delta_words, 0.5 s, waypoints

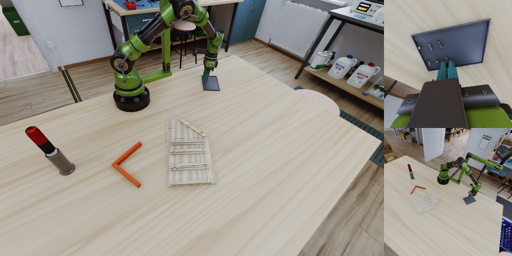R 122 558 902, -8 100 0, 4 0 -100, 6. Camera 584, 6 74 67, 100 -8 0

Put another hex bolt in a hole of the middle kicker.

R right 5 up 47 near 73 tipnear 1 ccw 9 tipleft 10 close 6
